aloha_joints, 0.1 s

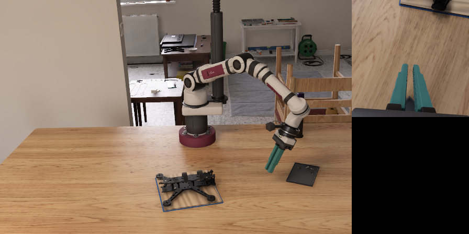R joints -46 60 61 -48 87 -79, 401 279 77, 12 -41 -91, -95 -32 1, 10. Camera 1703 94 830, -92 -10 -38, -9 99 -6
[-0.795, 1.042, 1.069, -0.844, 1.514, -1.379, 0.12]

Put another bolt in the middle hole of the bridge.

[-0.841, 0.998, 1.126, -0.680, 1.396, -1.352, 0.12]
